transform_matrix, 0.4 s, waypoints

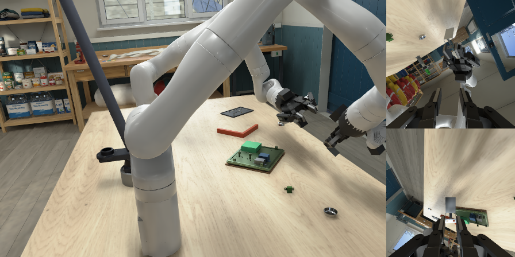R 572 -178 898, 0 73 -69, -86 -35 -37, 20. L 529 -94 957, -1 -100 1, 86 0 50, 34. Camera 71 -945 1265, 12 93 -34, 99 -16 -7
right matrix: 0.507 -0.862 -0.001 0.572 -0.592 -0.350 0.726 -0.178 -0.626 -0.367 -0.688 0.898; gripper: 0.020
left matrix: 0.503 0.864 -0.008 0.529 -0.009 -0.004 -1.000 -0.094 -0.864 0.503 0.005 0.957; gripper: 0.034

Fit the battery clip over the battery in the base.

right matrix: 0.501 -0.865 -0.007 0.555 -0.366 -0.219 0.905 -0.176 -0.784 -0.451 -0.426 0.924; gripper: 0.014
left matrix: 0.505 0.863 -0.008 0.529 -0.007 -0.005 -1.000 -0.094 -0.863 0.505 0.004 0.957
